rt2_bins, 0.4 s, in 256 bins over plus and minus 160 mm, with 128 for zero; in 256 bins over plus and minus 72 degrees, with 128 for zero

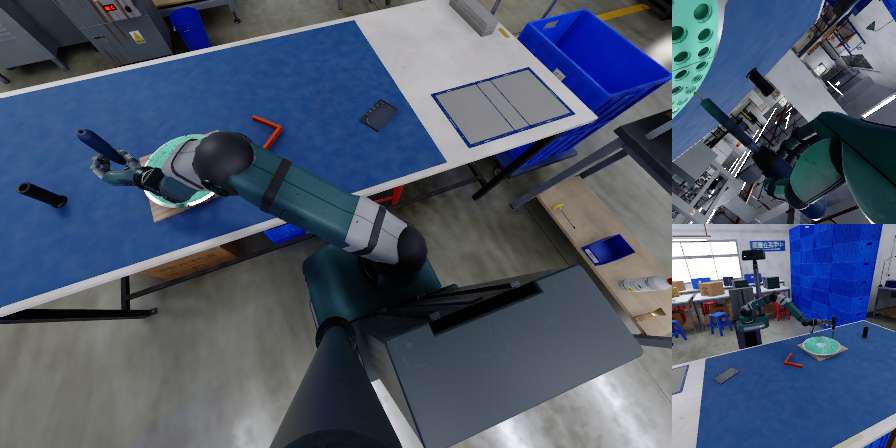R 592 621 171, 96 26 6, -26 97 2, 24, tips 16 29 123, 21 68 125, 5 69 124. Base. Camera -7 155 697, 34 -12 -93, -33 -95 0

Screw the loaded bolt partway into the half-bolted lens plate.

0 128 128 123 129 126 128 231 128 128 128 128 128 128 128 128 128 128 128 128
